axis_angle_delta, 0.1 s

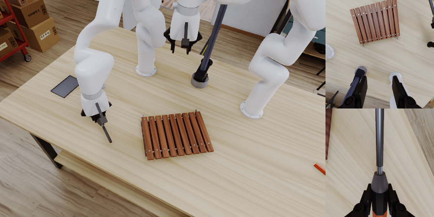R 549 -309 118, 0 -1 -100, 83 -56 0, 30. L 261 -72 386, -1 -1 -100, 40 -92 0, 52. Camera 958 134 887, -59 -21 -78, -42 90 8

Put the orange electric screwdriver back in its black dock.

right position: -0.2 -0.3 2.5; rotation: 0.43 -0.11 -0.89 6.1; gripper: 0.0
left position: 0.0 0.0 0.0
